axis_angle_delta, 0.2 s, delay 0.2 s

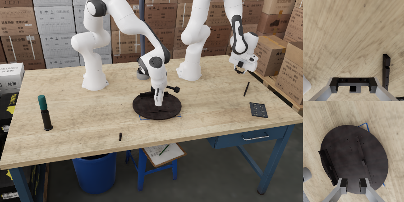R 482 -5 132, -28 25 -93, 85 -38 -36, 22. L 200 683 92, -4 -11 -99, 80 59 -10, 53. Camera 1710 -426 961, -80 23 -56, 26 97 4

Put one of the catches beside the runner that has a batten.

right position: 1.7 -0.1 6.6; rotation: 0.36 0.64 -0.68 30.2
left position: 6.6 -7.3 2.6; rotation: -0.91 0.00 -0.42 6.0; gripper: 4.3
